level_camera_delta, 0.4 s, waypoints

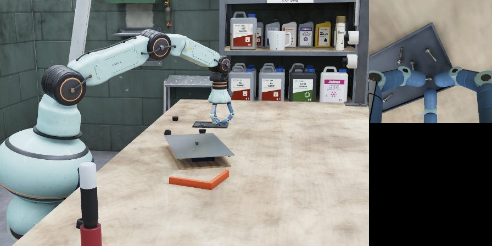R 144 471 2158, 0 100 -2, 42 -2 -91, 16, tips 0 -16 133, 13 8 133, -14 8 133. Base. Camera 1244, 0 21 98, 100 1 0

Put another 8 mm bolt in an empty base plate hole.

R502512500500500500501t500500500i500500500m500500500 B500500500
